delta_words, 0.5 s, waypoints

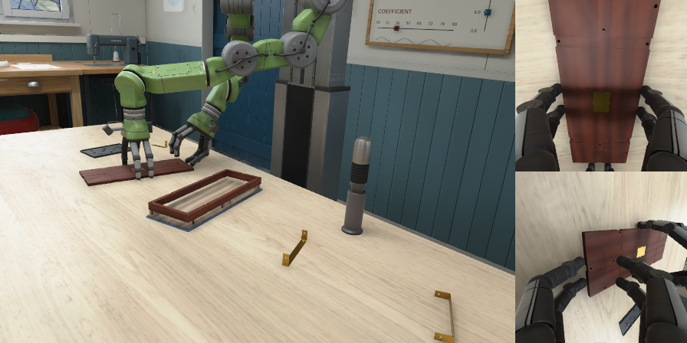R -216 390 1277, -49 81 -32, -68 -58 -44, 45, tips 18 -31 147, 18 30 147, -18 30 147, -18 -31 147. L -339 408 1197, 1 100 0, -54 0 84, 113, tips 18 65 148, 18 -64 148, -18 -64 148, -18 64 148. Base. Camera 423, 1 32 95, 100 -5 0

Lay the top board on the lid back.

R right 0 open 1t500500500i500500500m500500500r500500500 L left 2 up 14 tipaway 3 tipright 3 close 15t500492502i500515502m500514502r500483503 B500500500
